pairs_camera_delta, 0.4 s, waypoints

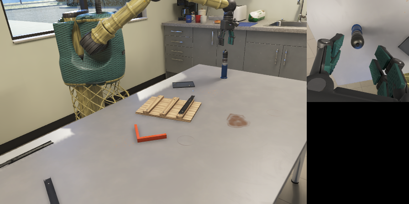R 493 -405 1655, 4 91 42, -95 17 -28, 62. Base. Camera 1374, -6 -91 -42

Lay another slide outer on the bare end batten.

position x=-6 y=-12 z=-28 rotation rx=+0.0 ry=+0.0 rz=+0.1 grip=+1 | base forward=+0 left=+0 turn_left=+0.0
